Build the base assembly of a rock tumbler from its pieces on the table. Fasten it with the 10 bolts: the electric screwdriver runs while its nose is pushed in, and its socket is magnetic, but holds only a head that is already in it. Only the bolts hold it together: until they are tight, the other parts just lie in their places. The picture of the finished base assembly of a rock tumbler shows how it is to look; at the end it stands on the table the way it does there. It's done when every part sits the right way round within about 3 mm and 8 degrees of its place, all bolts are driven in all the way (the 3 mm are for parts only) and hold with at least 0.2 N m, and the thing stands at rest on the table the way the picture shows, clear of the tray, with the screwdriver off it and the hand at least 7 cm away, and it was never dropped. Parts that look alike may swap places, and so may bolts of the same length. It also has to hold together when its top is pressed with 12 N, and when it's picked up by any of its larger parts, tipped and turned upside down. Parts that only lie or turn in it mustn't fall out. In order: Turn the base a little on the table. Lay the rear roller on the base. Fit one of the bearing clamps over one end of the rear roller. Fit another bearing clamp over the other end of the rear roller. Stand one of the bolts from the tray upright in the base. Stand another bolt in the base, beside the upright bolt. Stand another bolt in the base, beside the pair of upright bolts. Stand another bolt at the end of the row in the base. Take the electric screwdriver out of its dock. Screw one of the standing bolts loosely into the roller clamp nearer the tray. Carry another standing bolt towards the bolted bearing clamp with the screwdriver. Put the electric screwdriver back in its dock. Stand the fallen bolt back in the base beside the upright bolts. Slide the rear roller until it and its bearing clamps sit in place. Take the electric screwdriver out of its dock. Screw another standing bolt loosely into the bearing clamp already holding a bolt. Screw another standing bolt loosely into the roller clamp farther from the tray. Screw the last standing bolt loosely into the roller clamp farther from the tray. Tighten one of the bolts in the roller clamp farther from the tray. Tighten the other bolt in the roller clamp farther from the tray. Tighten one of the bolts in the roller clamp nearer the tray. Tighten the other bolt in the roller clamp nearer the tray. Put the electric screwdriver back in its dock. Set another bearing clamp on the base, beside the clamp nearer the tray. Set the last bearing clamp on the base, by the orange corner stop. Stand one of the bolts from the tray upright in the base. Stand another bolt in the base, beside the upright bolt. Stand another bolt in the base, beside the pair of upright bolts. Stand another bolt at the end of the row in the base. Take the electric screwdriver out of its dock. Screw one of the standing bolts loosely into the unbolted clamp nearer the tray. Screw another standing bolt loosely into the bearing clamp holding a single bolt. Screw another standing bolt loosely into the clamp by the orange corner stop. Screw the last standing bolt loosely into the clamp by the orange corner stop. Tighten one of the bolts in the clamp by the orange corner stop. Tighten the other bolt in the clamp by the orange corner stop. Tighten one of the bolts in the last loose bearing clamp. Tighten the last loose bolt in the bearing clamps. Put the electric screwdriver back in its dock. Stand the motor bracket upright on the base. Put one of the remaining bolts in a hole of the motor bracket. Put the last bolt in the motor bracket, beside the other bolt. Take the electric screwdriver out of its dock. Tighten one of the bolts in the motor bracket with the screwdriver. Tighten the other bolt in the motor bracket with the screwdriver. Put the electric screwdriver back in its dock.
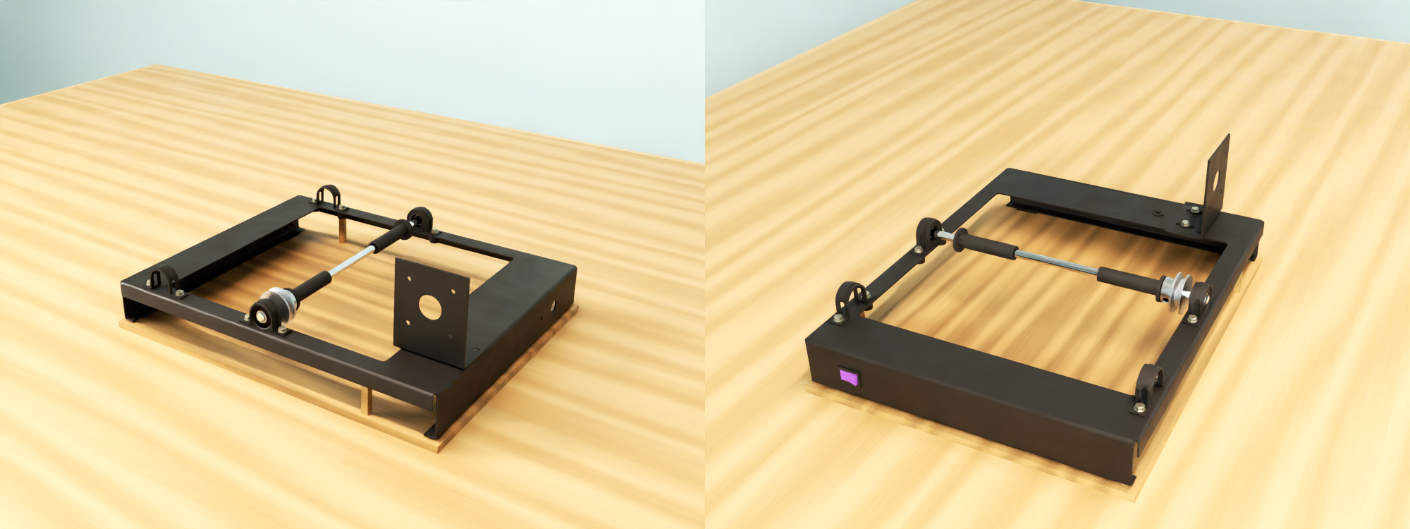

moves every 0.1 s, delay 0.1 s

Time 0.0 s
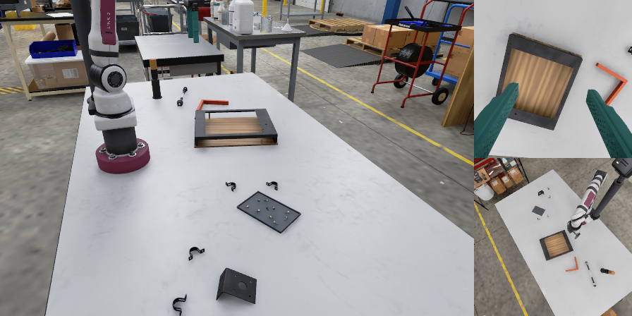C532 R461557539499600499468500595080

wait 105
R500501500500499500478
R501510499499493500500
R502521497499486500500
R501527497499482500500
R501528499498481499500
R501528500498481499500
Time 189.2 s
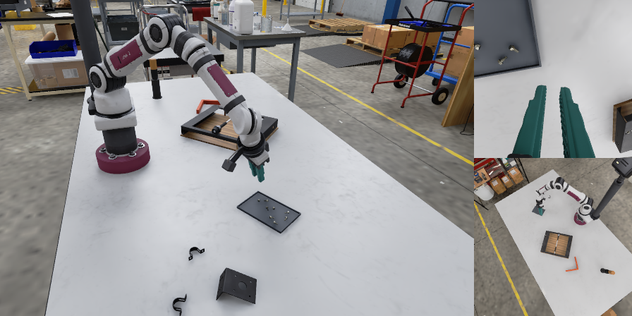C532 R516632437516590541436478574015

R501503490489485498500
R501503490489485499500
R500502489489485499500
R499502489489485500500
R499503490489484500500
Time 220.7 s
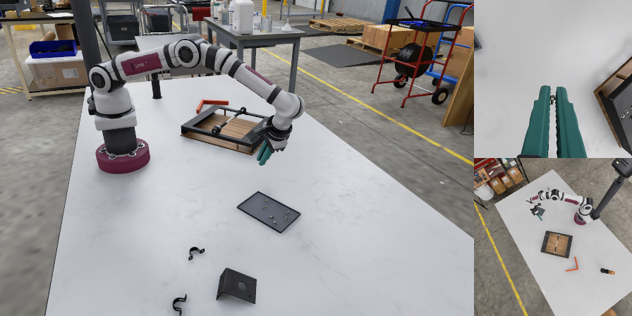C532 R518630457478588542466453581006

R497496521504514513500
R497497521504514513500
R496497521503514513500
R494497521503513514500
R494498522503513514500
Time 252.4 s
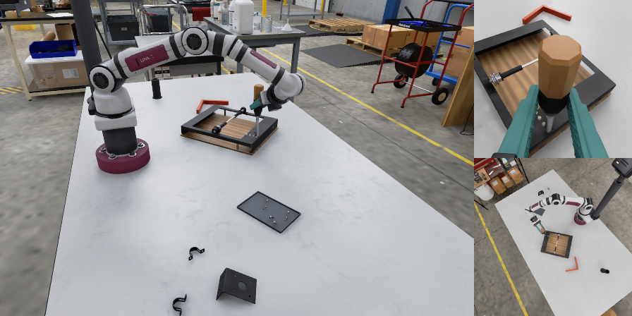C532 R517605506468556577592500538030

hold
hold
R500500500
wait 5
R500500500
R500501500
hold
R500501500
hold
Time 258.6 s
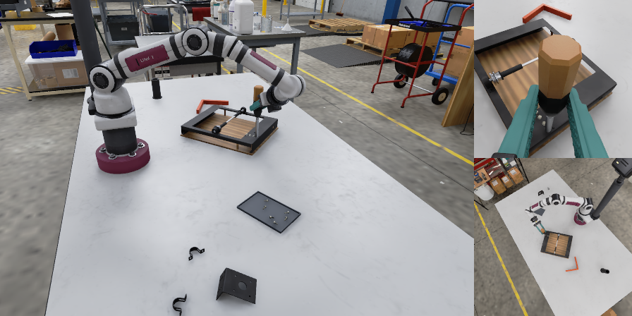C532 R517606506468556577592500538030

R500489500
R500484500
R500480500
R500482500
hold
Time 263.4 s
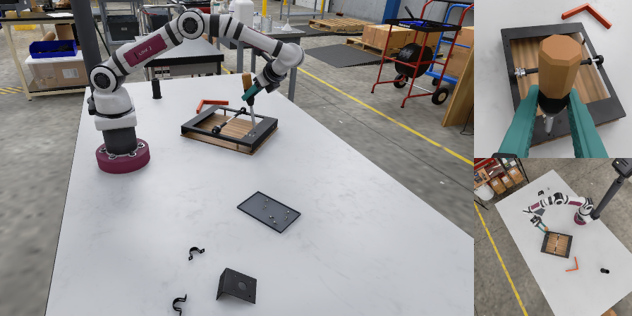C532 R508596507454569556571490570030

R486498502496482496500
R486498502497481497500
R487498502497481497500
R487499502497481497500
R487499502497482498500
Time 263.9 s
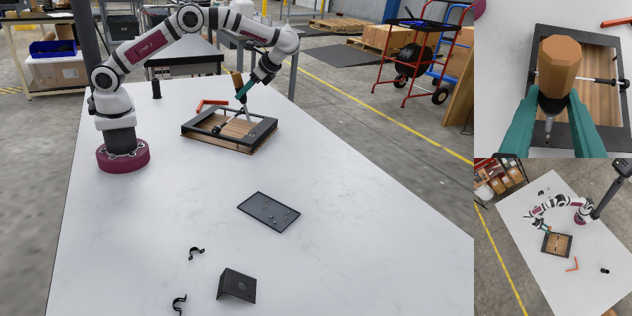C532 R501596507445576534544491590030

R486500502497482499500
R486500501497481500500
R486500501497481500500
R487499500497481501500
R487499500497481501500
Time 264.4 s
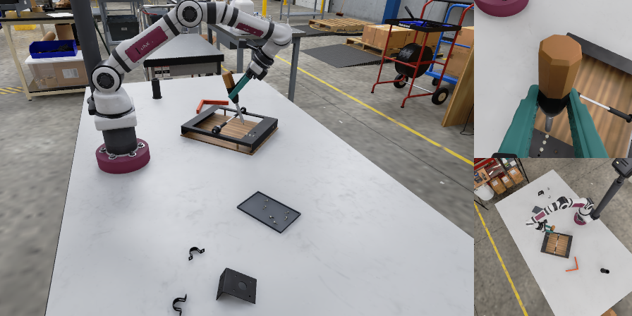C532 R494596508439578512514495599030

R487500501497482502500
R487501502497482503500
R487501502497482504500
R487500501497482504500
R487500502497482504500
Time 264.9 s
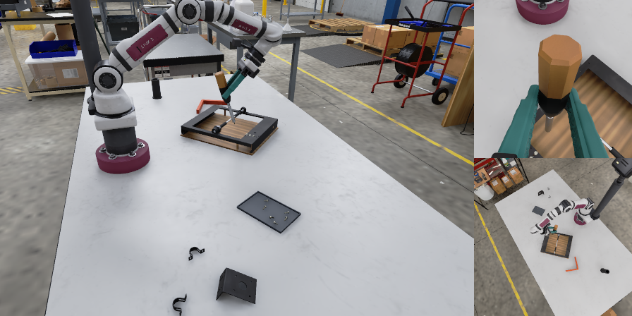C532 R487596508436575484477501597030

R488501502497482505500
R489501502497482505500
R489501502496482506500
R489501502496483506500
R489502501496484507500
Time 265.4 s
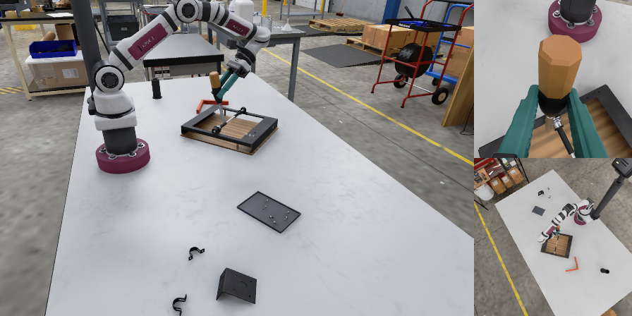C532 R481597509440568458446503584030

R490501501496484507500
R491501501496485507500
R491501501496486506500
R492500501496488506500
R495500501497493504500
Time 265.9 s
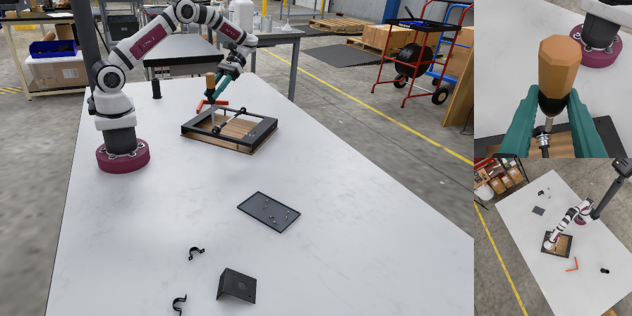C532 R475598510447557437424501565030

hold
hold
hold
hold
hold
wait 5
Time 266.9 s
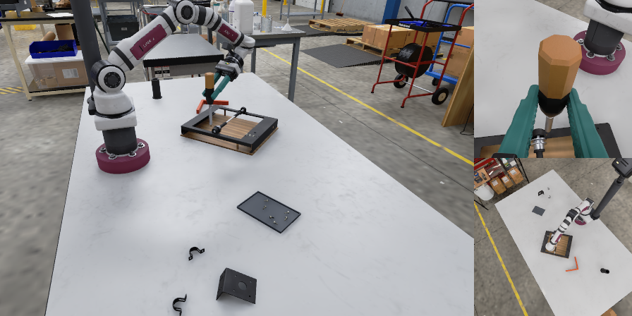C532 R475598510448555435422500562030

hold
hold
hold
hold
hold
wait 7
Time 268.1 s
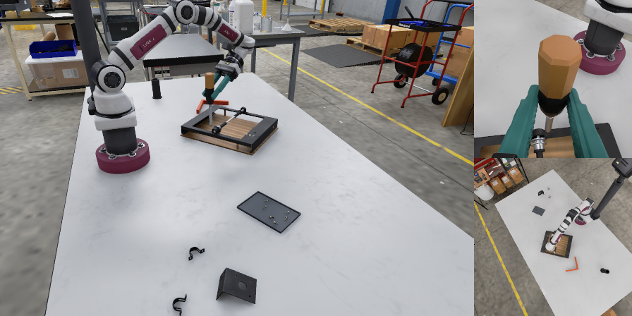C532 R475598510448555435422500562030

hold
hold
hold
hold
hold
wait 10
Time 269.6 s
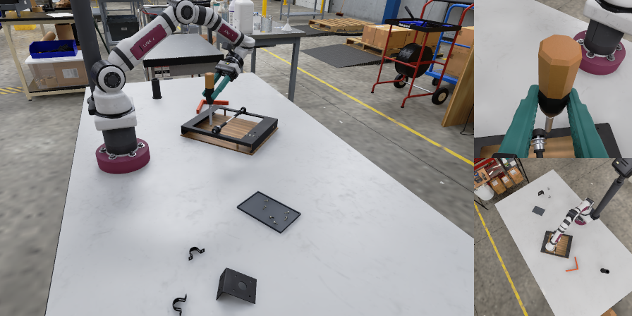C532 R475598510448555435422500562030

R501503500
R501507500
R500508500
R500506500
R500504500
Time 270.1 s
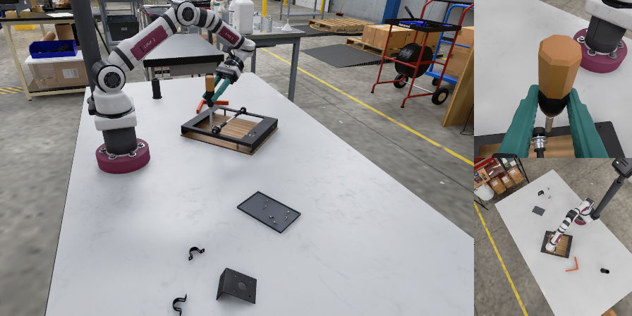C532 R475600510448555434422500562030

R501504500
hold
hold
hold
hold
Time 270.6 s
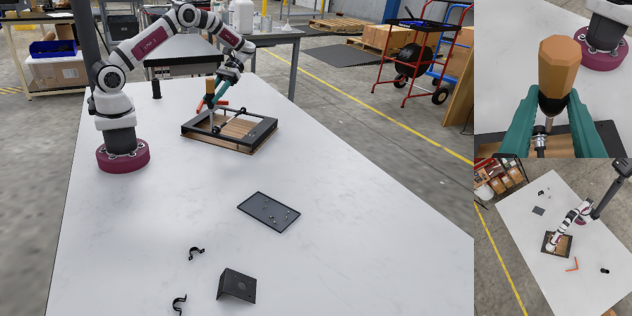C532 R475602510448555435422500562030

hold
hold
hold
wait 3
R499501500
R499502500
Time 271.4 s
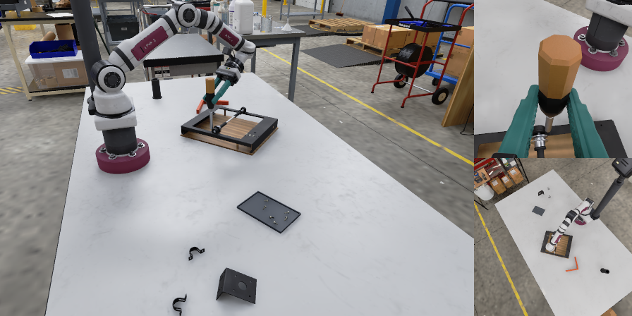C532 R475602510448555435422500562030

R499502500
R500502500
hold
hold
hold
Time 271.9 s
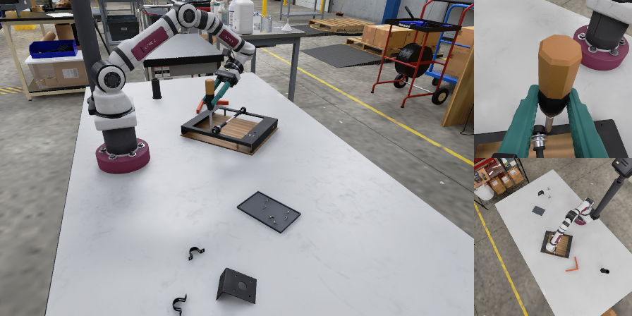C532 R475603510448555435422500562030

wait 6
R500500500
hold
R500500500
R500500500
R500501500
hold
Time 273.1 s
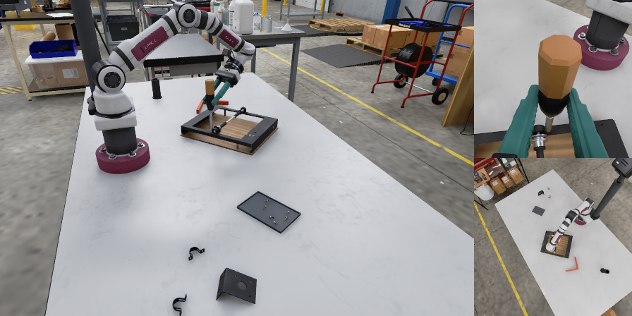C532 R475603510448555435422500562030

R500500500
hold
hold
hold
hold
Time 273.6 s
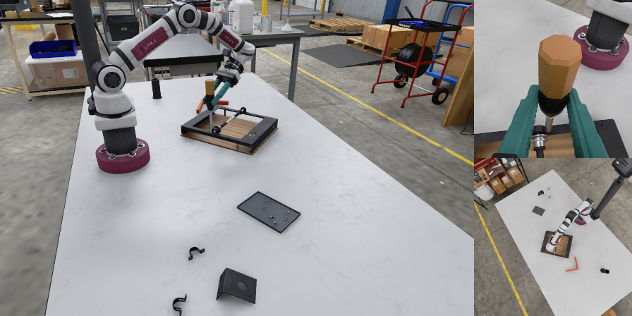C532 R475603510448555434422500562030

hold
hold
R499500499
hold
hold
R499501501
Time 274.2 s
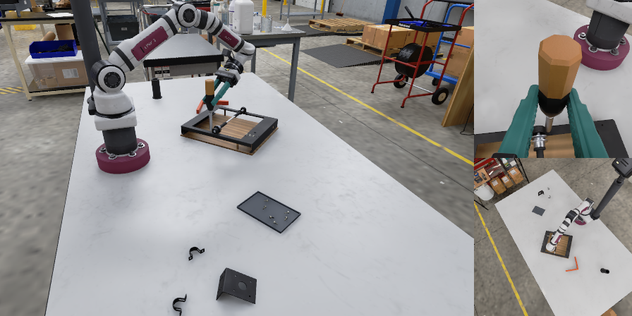C532 R475603510448555435422500562030

hold
R500500502
hold
R501500501
hold
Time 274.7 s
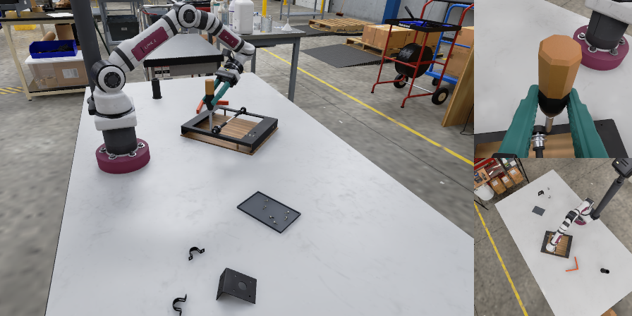C532 R475603510448554434422500562030

R502501500
R502500499
hold
R500500499
R500500499
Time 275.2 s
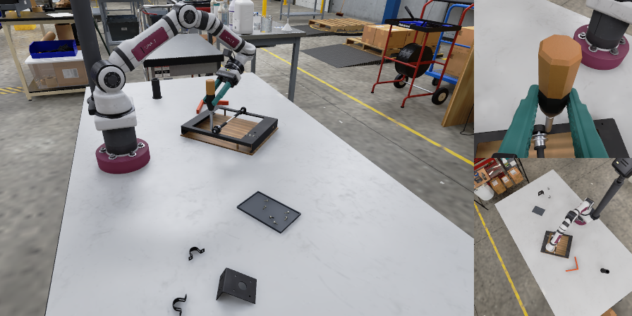C532 R475604510448555435422500562030

R500500499
R499500500
hold
R499500501
hold
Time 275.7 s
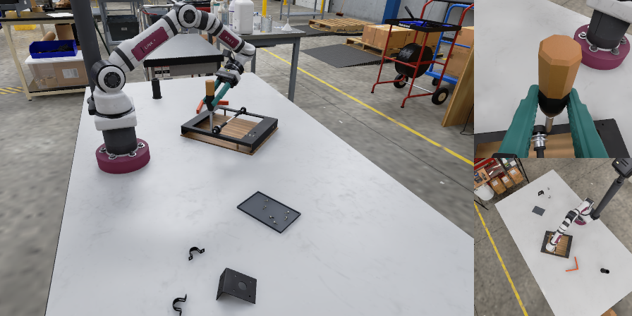C532 R475604510448555434422500562030

hold
R500500500
hold
hold
hold
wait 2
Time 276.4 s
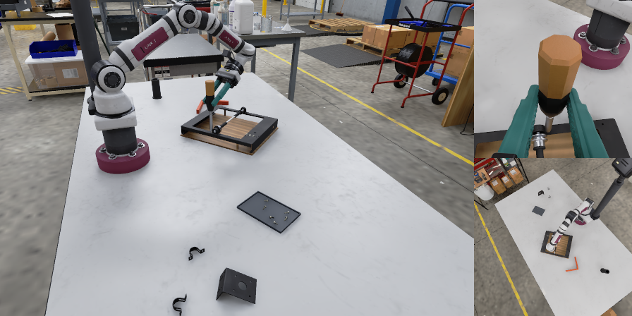C532 R475604510448555435422500562030

hold
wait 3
R499500499
hold
R499500500
R499500501
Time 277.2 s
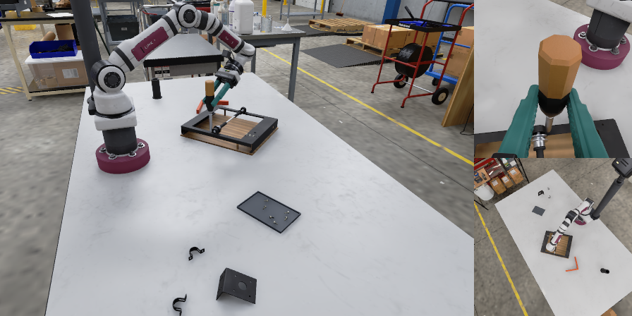C532 R475604510448555435422500562030

R499500502
R500500502
R501500501
R502500501
R502500500
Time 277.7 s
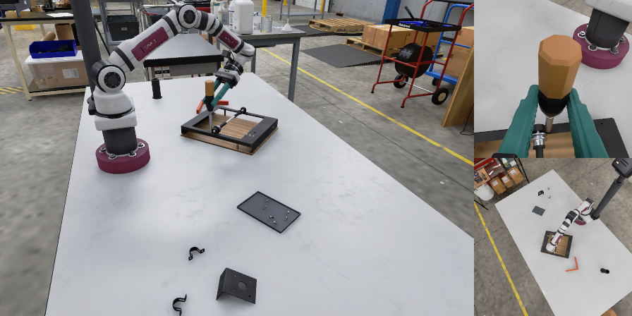C532 R475605510448555434422500562030

hold
R502501499
R501501498
R501500498
R500500498
